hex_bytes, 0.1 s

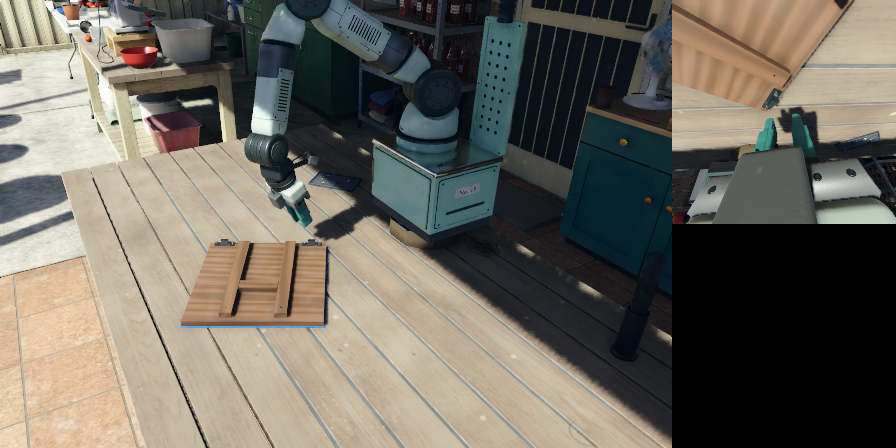R -82 642 1161, 31 91 27, -66 1 75, 24. Camera 729, 0 49 87, 100 0 0

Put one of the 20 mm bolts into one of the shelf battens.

74F8DC8458BB8008EFBEA
